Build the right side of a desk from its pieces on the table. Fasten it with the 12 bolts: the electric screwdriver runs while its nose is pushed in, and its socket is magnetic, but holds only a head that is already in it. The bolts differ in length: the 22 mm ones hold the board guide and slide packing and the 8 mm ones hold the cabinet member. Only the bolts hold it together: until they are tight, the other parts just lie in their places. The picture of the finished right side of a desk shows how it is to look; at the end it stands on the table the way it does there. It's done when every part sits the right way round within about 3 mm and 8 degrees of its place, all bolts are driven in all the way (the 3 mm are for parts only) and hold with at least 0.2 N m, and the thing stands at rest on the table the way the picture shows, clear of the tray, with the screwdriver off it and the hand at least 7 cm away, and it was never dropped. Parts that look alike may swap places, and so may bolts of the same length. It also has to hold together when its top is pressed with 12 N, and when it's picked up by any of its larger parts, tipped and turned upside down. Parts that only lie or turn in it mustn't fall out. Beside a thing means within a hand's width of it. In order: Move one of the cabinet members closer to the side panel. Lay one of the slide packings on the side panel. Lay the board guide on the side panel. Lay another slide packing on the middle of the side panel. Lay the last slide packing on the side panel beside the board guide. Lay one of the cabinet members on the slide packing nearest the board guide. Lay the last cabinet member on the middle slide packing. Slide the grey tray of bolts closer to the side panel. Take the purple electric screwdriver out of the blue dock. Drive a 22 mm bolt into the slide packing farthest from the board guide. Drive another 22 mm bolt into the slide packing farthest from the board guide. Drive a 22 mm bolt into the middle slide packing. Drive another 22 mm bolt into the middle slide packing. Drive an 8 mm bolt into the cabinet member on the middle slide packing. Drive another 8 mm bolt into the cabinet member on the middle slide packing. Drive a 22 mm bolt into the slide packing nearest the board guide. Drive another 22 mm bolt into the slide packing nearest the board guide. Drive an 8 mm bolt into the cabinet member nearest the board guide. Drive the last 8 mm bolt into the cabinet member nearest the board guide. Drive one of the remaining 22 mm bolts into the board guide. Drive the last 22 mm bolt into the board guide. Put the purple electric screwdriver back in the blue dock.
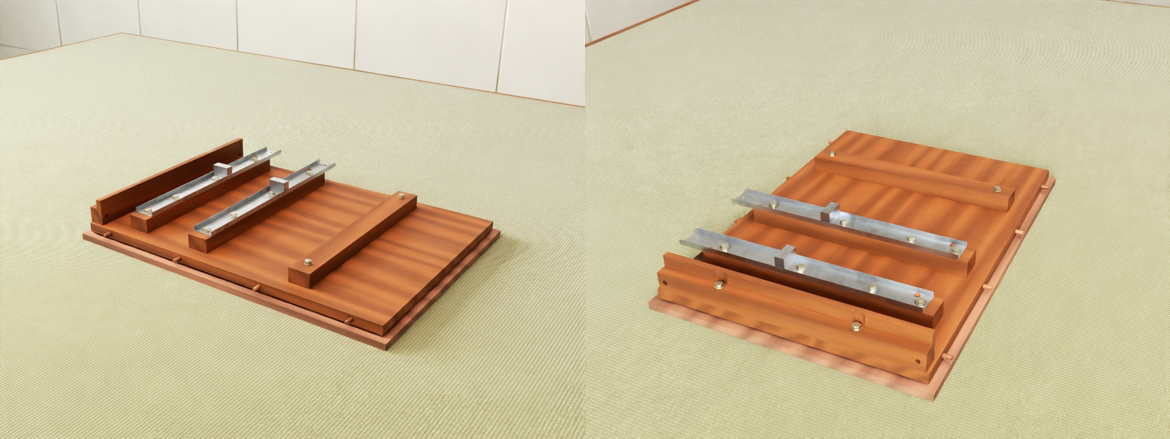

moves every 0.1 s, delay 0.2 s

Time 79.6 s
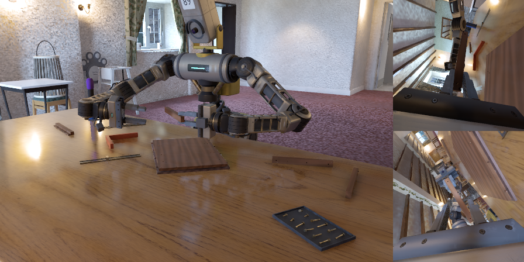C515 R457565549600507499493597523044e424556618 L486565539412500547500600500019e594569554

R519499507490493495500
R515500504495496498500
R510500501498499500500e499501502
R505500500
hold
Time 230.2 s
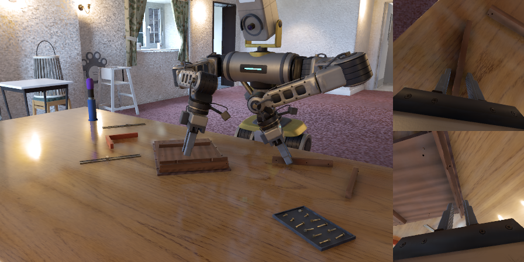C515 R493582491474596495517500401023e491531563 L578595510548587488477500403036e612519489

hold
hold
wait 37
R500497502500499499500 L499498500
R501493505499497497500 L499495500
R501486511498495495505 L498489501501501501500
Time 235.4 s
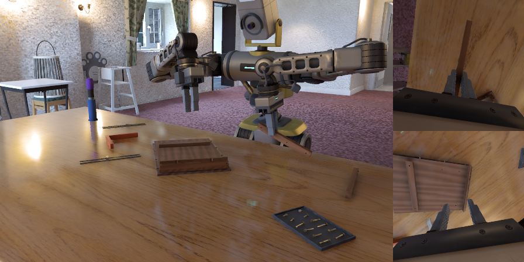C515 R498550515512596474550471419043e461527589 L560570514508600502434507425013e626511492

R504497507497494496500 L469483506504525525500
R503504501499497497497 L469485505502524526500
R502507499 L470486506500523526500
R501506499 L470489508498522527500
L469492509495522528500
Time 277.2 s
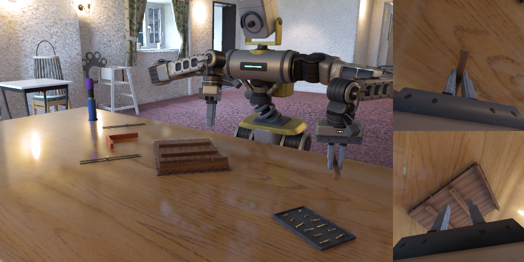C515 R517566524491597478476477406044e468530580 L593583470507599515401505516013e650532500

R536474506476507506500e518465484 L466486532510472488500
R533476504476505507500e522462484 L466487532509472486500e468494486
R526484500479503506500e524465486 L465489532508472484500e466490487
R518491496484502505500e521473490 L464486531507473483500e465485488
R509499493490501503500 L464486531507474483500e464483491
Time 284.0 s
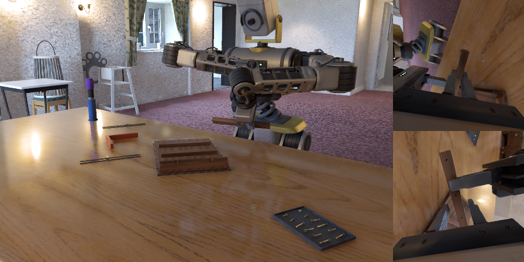C515 R535564516473571435474429434044e481513570 L546565512526571566473571435013e603524489

hold
hold
R500501500500500500460
R500501500500500500460
R500500500500500500464
hold
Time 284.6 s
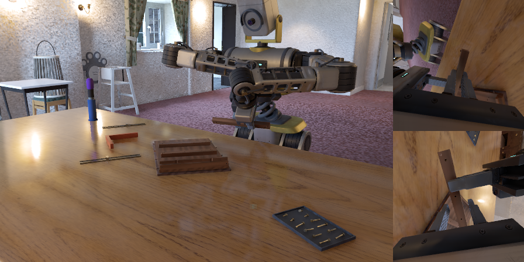C515 R534565515473571435474429434022e481513570 L546565512526571566473571435013e603524489

hold
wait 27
L500500500500500500519
hold
hold
hold
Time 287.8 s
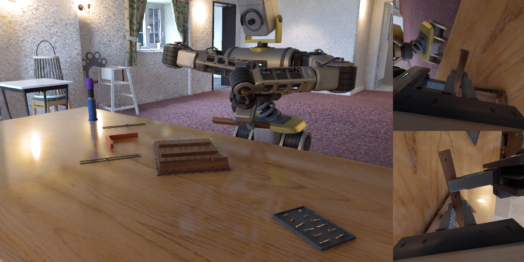C515 R534564515473571435474429434019e481513570 L546565512526571566473571435032e603524489

L500499499
L499497497
L497493494
L495488491
L495487488498500501500
L496489484495500502500e496484501
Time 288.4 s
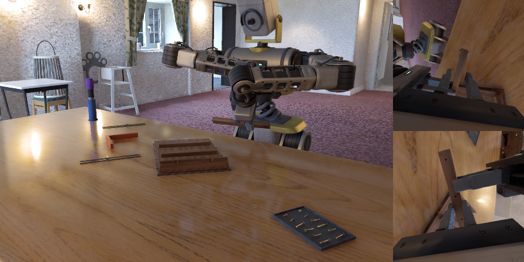C515 R534564515473571435474429434019e481513570 L545562509526571566473571435032e601523489

L500493481491501504500
L506500480485503508500e516484499
L513508482480505511500
L519513484477508514500
L522516484476512515500
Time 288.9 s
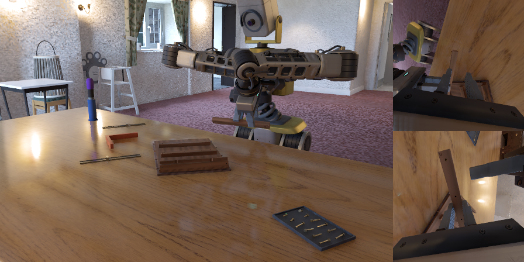C515 R534564515473571435474429434019e481513570 L547560499520586547463551423032e607515489

L523517483478518515500
R499500500500502499500 L524516483482523513500
R497500500500504496500 L524514484486526510500e538503507
R495502499500508492500 L522512487490527508500
R492504498500514487500 L518510490494526505500
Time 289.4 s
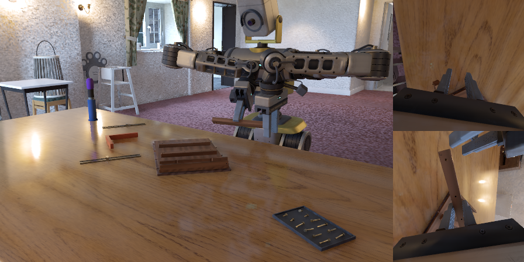C515 R534564515473572436470430435019e480514570 L560569491504600508427508432032e630516491

R489507497500519483500 L514507492496522502500
R485507497501523480500 L510504494498515501500
R484508498501526478500 L507503497499509500500
R483508497501527478500
R484508497501528479500 L500500500500501500500
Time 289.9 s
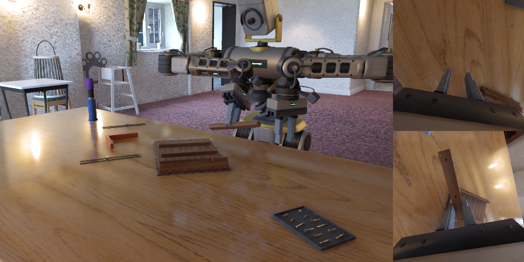C515 R527568514476581446428448454019e475522573 L567572487500600500408500461032e639518494

R484508497502528480500e493514507
R484508497502529482500 L500500500
R485507497503530483500
R485507497504530483500
R484507496504530485500
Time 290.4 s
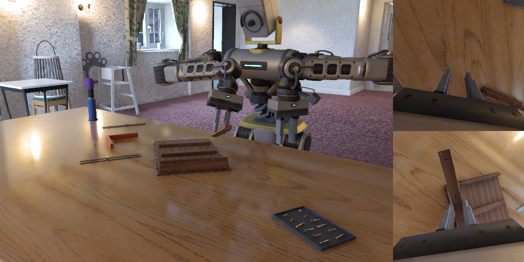C515 R518572512483591462402482502019e472531577 L567572487500600500408499462032e639520494

R484506496504531486500
R485506498504532487500
R485506499505532488500
R484507498506532490500e503504500
R485507498506533491500
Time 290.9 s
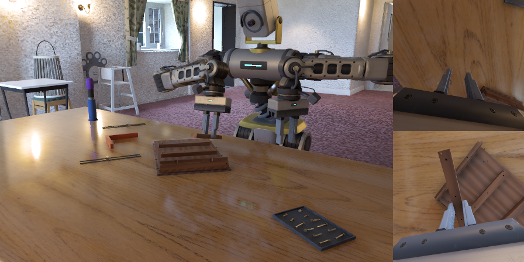C515 R510576510490597478418504557019e472538578 L567572487500600500408500462032e639520494

R485507498507533492500
R486508498507531492500
R487508498506528494500
R489508499505523496500
R493508499504517498500
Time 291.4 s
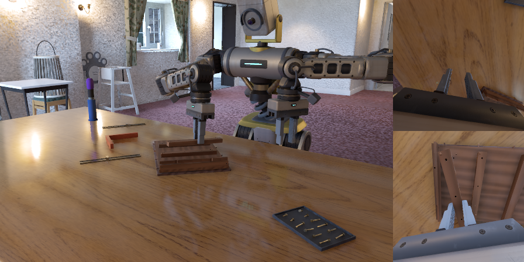C515 R502580509498600495466504594019e475540576 L567573487500600500408500462032e639519494

R497508499502510499500
R499506500501504499500
R499504500
hold
hold
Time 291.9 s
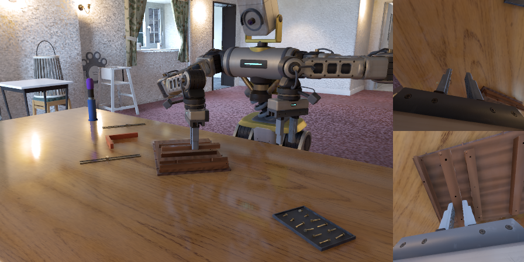C515 R500584509500600500483500599019e476542576 L567572487500600500408500462032e639519494

hold
R500500500
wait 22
R501501498
R501502495
R501503491
R502504489
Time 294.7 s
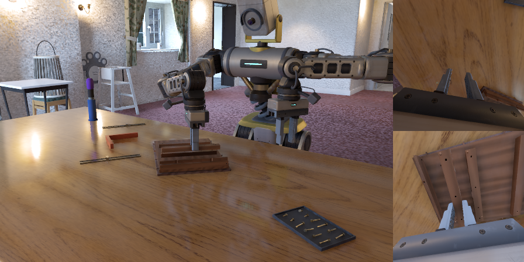C515 R500584508500600500483500598019e477542575 L567572487500600500408500462032e639519494

R503506490
R503509492
R501510495
R500510497
R500508499
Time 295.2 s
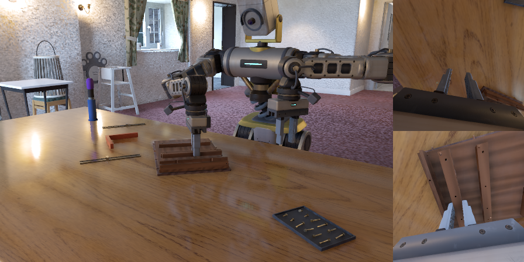C515 R501588503500600500483500598019e481542572 L567572487500600500408500462032e639519494

R501505499
R500503500
R500503501
R499503501
R500503500
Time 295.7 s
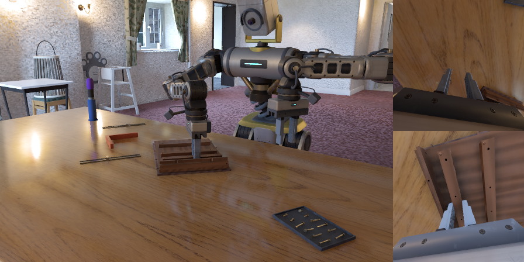C515 R501591503500600500483500598019e482543572 L567572487500600500408500462032e639519494

R500502500
R500501500
hold
R500501500
R500502501
hold
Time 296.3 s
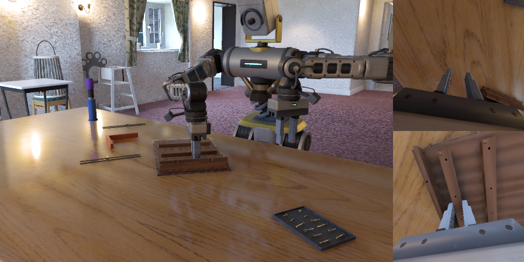C515 R501592503500600500483500598019e482544572 L567572487500600500408500462032e639519494

R500501500
hold
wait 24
R501500500500500500515
R501500500500500500510
hold
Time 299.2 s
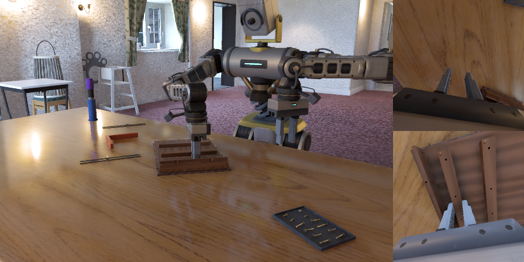C515 R501593503500600500483500598033e482544572 L567572487500600500408500462032e639519494

hold
R500499500
R499497500
R499494500e497494500
R499490500
R500486500
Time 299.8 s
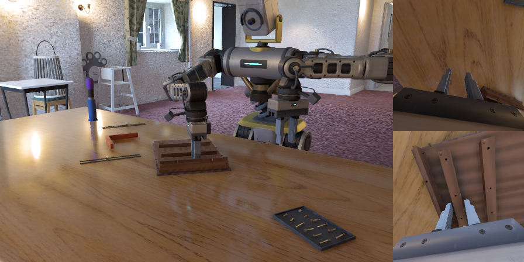C515 R501591503500600500483500598029e481543572 L567573487500600500408500462032e639519494

R501484500
R501483499
R500486499
R500491499
hold
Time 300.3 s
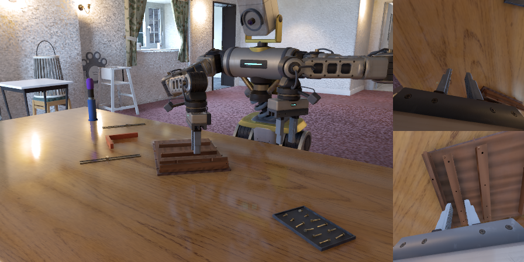C515 R501583503500600500483500598029e481539572 L567572487500600500408500462032e639519494

hold
hold
hold
R500500500
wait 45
R496500502
R490501504499499501500
R481501507499498502500
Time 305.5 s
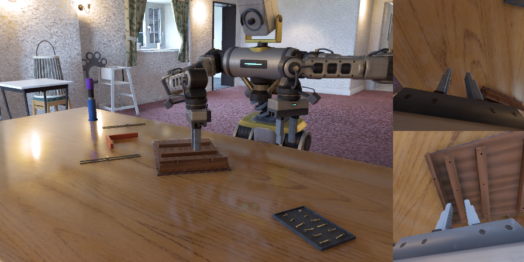C515 R500582503500600500483500598029e480539572 L567573487500600500408500462032e639519494

R471501510499497502504
R463502513499497503500
R459503515499496503508
R457503517499496503500e478497522
R455503518499496504504
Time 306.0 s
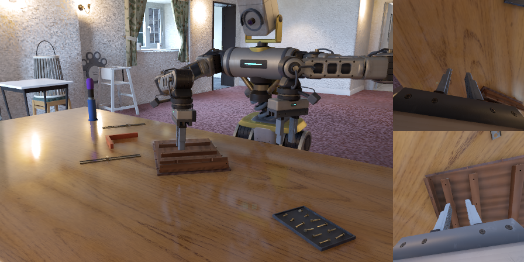C515 R484583509495600497477502597039e471540580 L567572487500600500408500462032e639519494

R454503518499496504500
R454503517500496504500
R453502516500496504500
R453501516499496504500
R457502515499496503500
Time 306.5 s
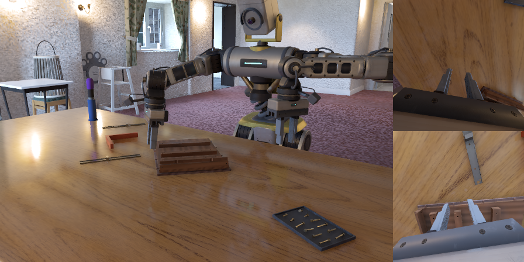C515 R459585518488599495470501595043e461538592 L567573487500600500408500462032e639518494

R462503512500496503500
R472502508
R482500505499499502500
R491500503
hold
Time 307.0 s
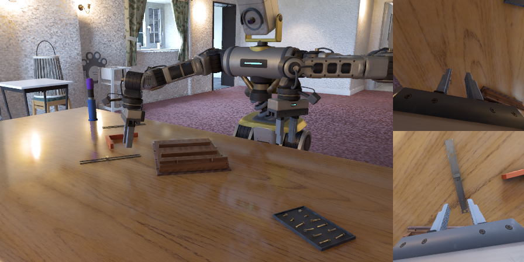C515 R441585524484598493464500593043e457538599 L567573487500600500408500462032e639518494

hold
hold
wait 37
R499501500
R495503499
R491507497
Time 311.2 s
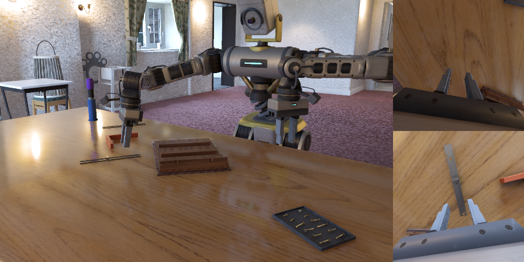C515 R440586524483598493464501593043e457538600 L567572487500600500408500462032e639518494

R488513496
R487516496501499500500
R489516497
R492514498
R496510499
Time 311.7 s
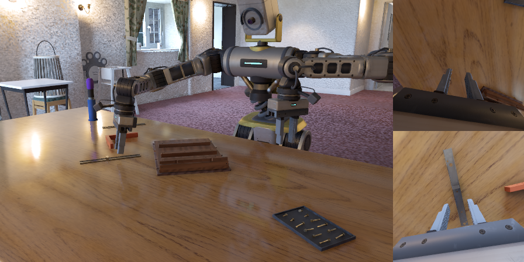C515 R434592523484599494463500593043e459539596 L567573487500600500408500462032e639518494

R498507499
R499505500
R500503500
R500502500
hold
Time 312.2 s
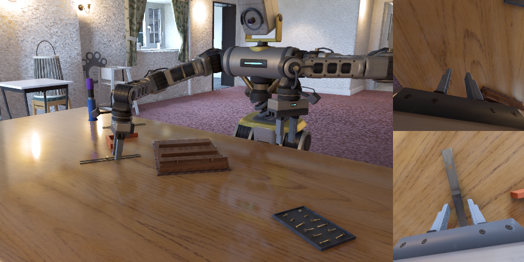C515 R433596522484598494463500593043e460541595 L567572487500600500408500462032e639518494

hold
R500500500500500500460
R500500500500500500460
R500500500500500500460
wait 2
R500500500500500500469
hold
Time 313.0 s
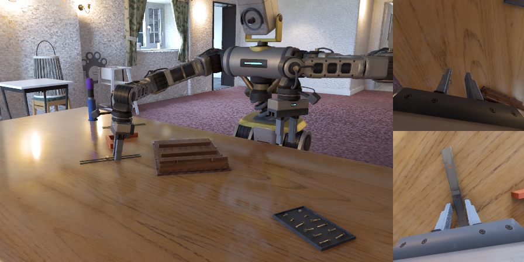C515 R433597522484598494463500593019e460541595 L567572487500600500408500462032e639518494

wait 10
R500498500
R500495500e496495502
R501490500
R503484500
R509479497499501499500
R516478496500502500500
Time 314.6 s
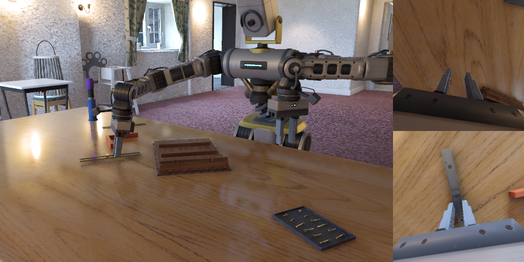C515 R433592522484598494463500593019e459539596 L567572487500600500408500462032e639519494

R524479495501503500500
R533481494500503500500
R540484493500503500500
R544487492500503500500
R546488491500504499500
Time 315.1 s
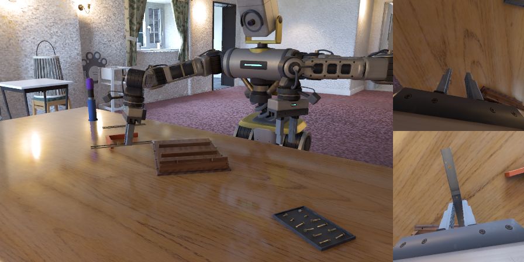C515 R448582519483598494468500595019e459536594 L567572487500600500408500462032e639519494

R546489492500504499500e509497485
R545491492500504500500
R545494491500504500500
R545498489501504500500
R544499489501504500500
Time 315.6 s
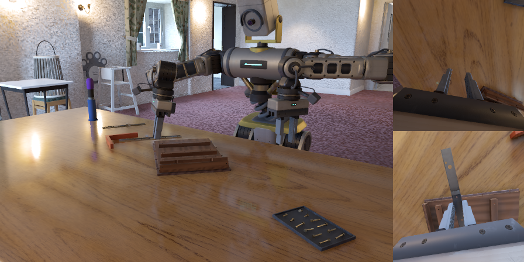C515 R473576515483598495475501597019e465536586 L567573487500600500408500462032e639519494

R541501489500504500500
R537504491499503500500e516499484
R530507493500502500500e511494488
R521509495
R512509497500501499500
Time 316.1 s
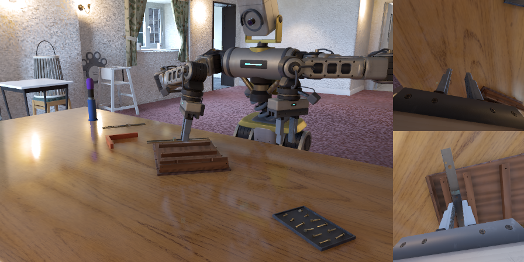C515 R495578510483598497482500598019e474535576 L567573487500600500408500462032e639519494

R506507498
R502504499
hold
hold
hold
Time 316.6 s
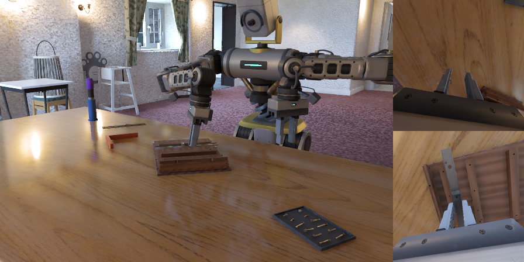C515 R498581509483599497482500598019e476537574 L567572487500600500408500462032e639519494

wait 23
R500500499
R501501496
R502502493
R502504491
R502506490
R501508491
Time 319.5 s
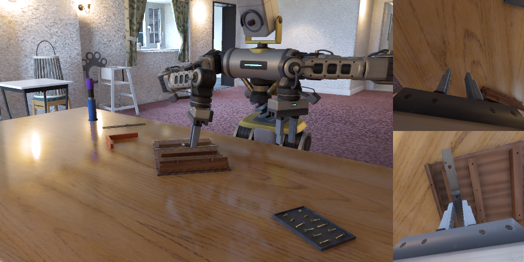C515 R499582506483599497482500598019e478537573 L567572487500600500408500462032e639519494

R501509493
R500509496
R501507498
R500505499e501499500
R500504500
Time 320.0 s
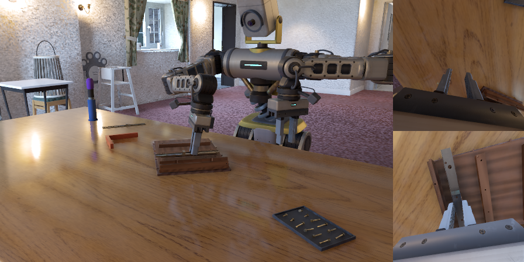C515 R499586503484599497482500598019e481538571 L567572487500600500408500462032e639519494

R500504501
hold
R500502500
R500502500
R500502500
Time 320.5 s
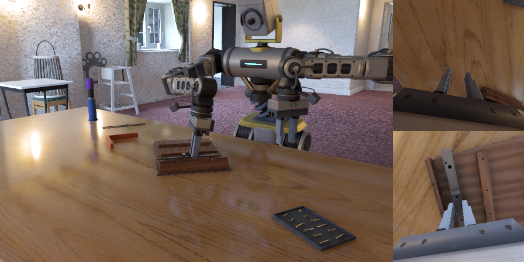C515 R499588503483599497482500598019e481538571 L567573487500600500408500462032e639519494

R500501500
R500501500
R500501500
R500502500
hold
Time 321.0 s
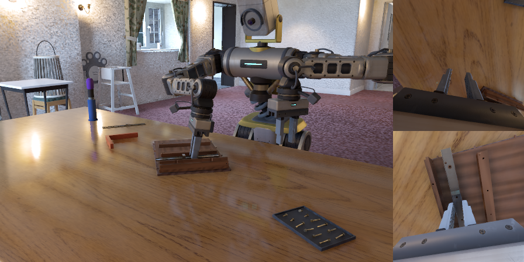C515 R499589503483599497482500598019e481539571 L567572487500600500408500462032e639519494

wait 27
R501500500
R501500501500500499514
R501499500500500499510
R500499500500500500500
hold
